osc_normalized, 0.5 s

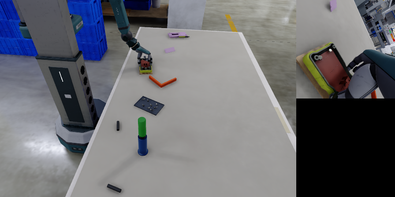R 40 -544 791, -25 -8 -96, 30 -95 0, 43, tips 18 9 125, 14 87 125, 6 46 62. Base. Camera -1183 -720 1551, 74 10 -66, 13 -99 0

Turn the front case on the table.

[0.030, -0.005, -0.002, -0.092, 0.213, 0.271, 0.41, 0.000, 0.000, 0.000, 0.000, 0.000, 0.000, 0.000, 0.000, 0.000, 0.000, 0.000, 0.000]
